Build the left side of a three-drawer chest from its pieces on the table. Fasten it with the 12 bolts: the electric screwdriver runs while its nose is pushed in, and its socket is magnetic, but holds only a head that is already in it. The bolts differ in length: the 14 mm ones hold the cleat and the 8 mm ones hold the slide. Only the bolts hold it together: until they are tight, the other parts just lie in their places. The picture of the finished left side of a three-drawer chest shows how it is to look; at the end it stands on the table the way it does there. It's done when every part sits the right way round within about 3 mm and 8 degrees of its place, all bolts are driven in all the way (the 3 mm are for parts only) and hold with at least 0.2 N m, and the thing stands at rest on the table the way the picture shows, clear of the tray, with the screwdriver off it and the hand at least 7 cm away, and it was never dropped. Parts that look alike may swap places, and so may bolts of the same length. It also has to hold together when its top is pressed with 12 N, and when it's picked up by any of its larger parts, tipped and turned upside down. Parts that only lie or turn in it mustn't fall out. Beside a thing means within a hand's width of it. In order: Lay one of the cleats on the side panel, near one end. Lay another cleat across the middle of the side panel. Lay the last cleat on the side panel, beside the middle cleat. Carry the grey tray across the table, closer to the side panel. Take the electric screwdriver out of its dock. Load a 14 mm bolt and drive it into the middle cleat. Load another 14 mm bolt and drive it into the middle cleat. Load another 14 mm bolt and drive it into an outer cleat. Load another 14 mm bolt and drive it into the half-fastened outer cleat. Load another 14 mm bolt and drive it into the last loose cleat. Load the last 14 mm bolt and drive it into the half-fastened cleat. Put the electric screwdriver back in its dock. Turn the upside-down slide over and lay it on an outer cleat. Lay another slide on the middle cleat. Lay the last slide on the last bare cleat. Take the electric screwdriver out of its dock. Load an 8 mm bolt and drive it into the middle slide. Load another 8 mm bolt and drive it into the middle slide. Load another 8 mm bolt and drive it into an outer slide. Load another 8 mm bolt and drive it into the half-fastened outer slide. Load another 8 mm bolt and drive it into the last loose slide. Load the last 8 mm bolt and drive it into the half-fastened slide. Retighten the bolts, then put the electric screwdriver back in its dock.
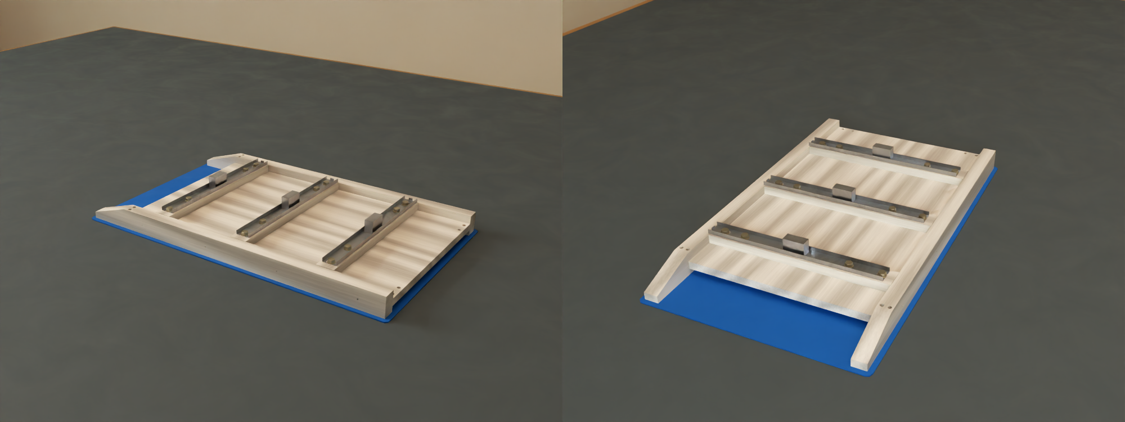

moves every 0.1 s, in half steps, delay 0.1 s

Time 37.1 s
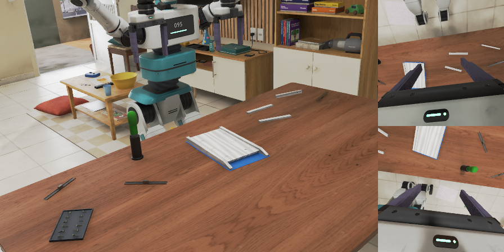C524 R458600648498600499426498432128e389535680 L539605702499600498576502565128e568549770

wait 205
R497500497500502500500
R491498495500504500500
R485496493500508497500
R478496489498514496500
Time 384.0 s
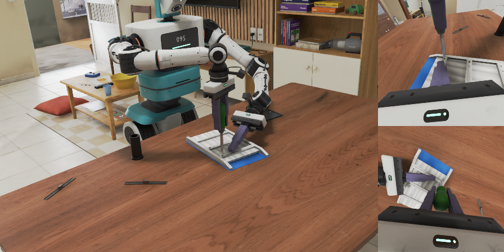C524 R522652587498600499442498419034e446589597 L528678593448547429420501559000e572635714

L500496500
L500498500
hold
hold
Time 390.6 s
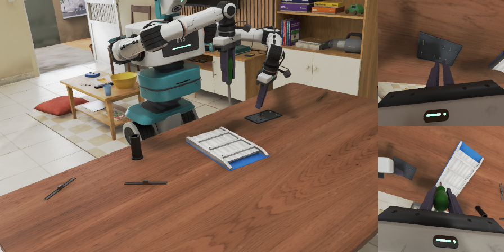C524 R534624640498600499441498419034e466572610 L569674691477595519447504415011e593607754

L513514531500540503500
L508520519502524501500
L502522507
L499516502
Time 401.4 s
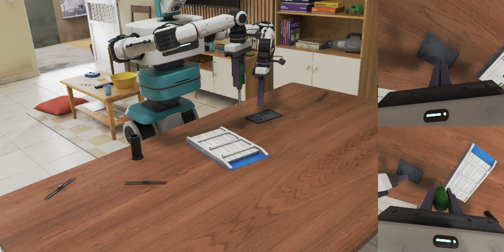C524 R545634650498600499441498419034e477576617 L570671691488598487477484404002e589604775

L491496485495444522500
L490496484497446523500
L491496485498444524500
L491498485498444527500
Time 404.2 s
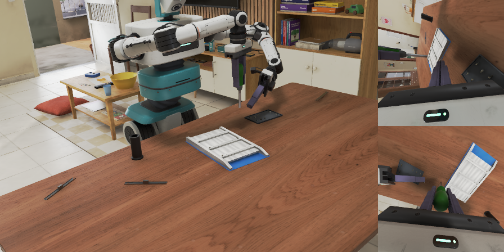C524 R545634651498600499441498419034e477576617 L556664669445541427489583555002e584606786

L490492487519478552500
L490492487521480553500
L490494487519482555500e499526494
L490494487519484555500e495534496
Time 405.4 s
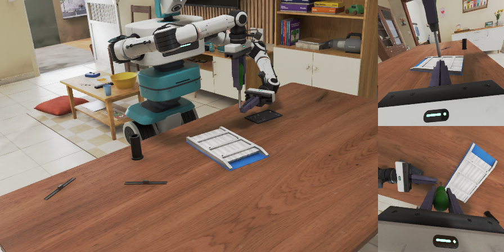C524 R545634650498600499441498419034e477576617 L546663656441511420420502560002e580629778

L490506484e493518489
hold
hold
hold
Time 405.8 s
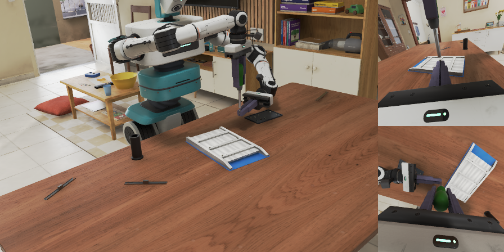C524 R545634650498600499441498419034e477576617 L544665652441511420419501559002e578633775

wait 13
R500500500
R500504500
R500508500
R500510500
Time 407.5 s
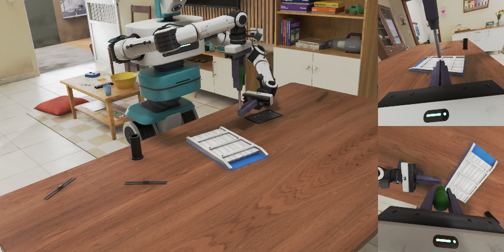C524 R545635650498600499442498419034e477577617 L544665652441511420419501559002e578633775

R499510502
R499508502
R500504500
R501502498
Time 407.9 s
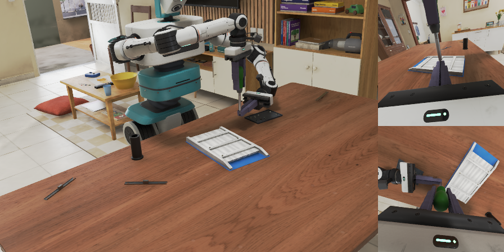C524 R545637651498600499441498419034e477578617 L544665652441511420419501559002e578633775

hold
hold
R502500501
R500500503
R499500504
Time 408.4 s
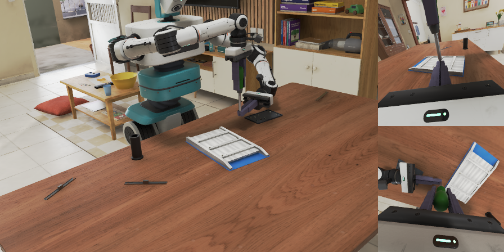C524 R545637651498600499441498419034e478578617 L544665652441512420419501559002e578633775

R497502503
R496502502
R496502499
R497500497
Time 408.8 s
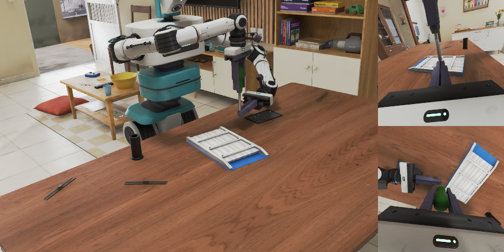C524 R545637651499600499441498419034e477578617 L544665652441512420420501559002e578633775

R498500496
R501502496
R503502497
hold
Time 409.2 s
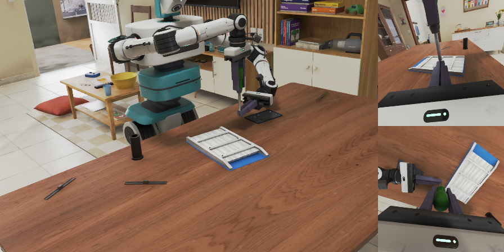C524 R545637650499600499442499419034e477578616 L543665652441512420420501559002e578633775

R502502501
R499504502
R499508502
R499512502
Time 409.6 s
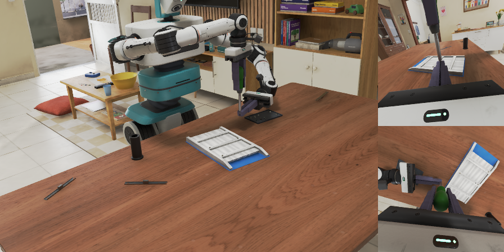C524 R545637650498600499441499419034e477578617 L544665652441512420419501559002e578633775

R500512500
R500508500
hold
hold
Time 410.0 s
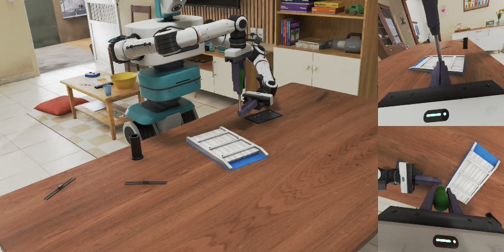C524 R545638650498600499442498419034e477578617 L544665652441512420419501559001e578633775

R500498500
R499494502
R500496503 L500496500499500502500
hold
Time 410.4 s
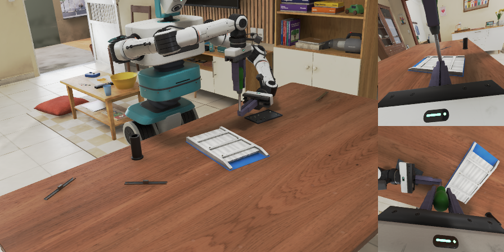C524 R545638650498600499441498419034e477578617 L544665652441512420420501559002e578633775

L500500500
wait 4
R500500500
hold
L500500500500500500514
L500500500500500500509
hold
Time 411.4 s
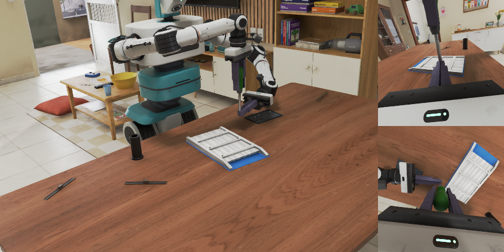C524 R545637651498600499442498419034e477578617 L544665652441511420420500559002e578633775

hold
hold
R500490500
R497480500
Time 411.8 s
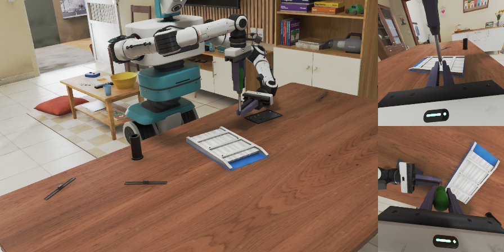C524 R545638651498600499441498419034e477578617 L544665652441511420420500559011e578633775

R497474500
R498474499
R500482500
hold
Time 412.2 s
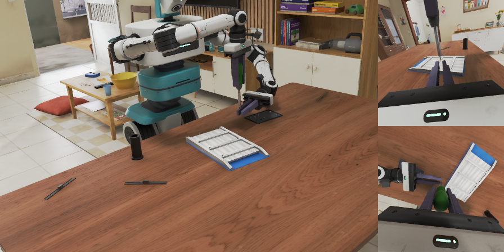C524 R545633650498600499441498419034e477576617 L544665652441511420420500559011e578633775

hold
hold
hold
R500498500
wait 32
R500500497 L502500501
R502502488 L506498508
R506506474 L512498505503500500503e499498504
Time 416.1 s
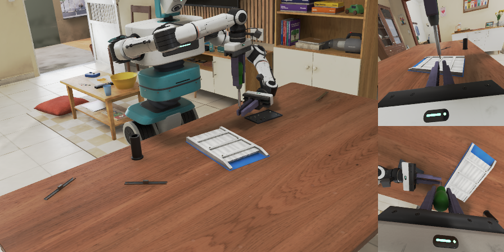C524 R545633650498600499442498419034e477576617 L544665652441511420420500559011e578633775

R509510455 L508500481508500494500e504504485
R511514436 L501504452513500490500
R514518418 L493506427517500486500
R514522408498500499500 L489508413520500485493
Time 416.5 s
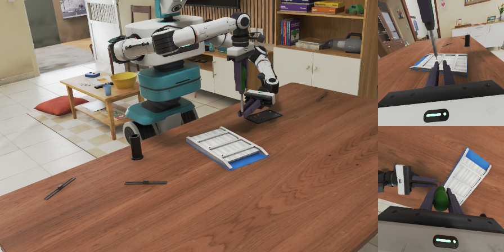C524 R546635641498600499442498419034e475578615 L545665648442518421420500559014e580633772

R514524405 L487506409520500485500
R514522405 L489506410521498484486
R512518406 L492506416520498485500
R509520414 L494508425517500486500
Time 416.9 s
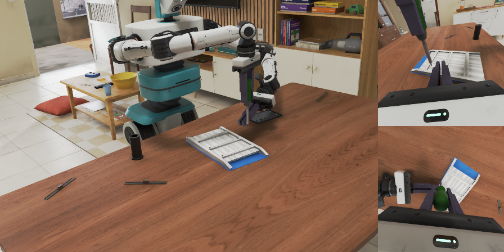C524 R550641618498600499442499419034e474582613 L542666625445538426420501560000e586629751

R507528435 L493520442512500489500
R506534458 L492530460508498494500
R502530481 L491540477
R501520496 L491542485
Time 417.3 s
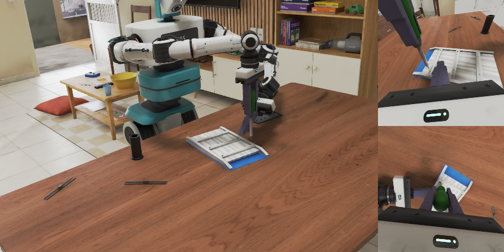C524 R551648605498600499442498419034e475585613 L540671613448547429420501560000e586625734

R500510500 L494534492
L497520495
hold
hold
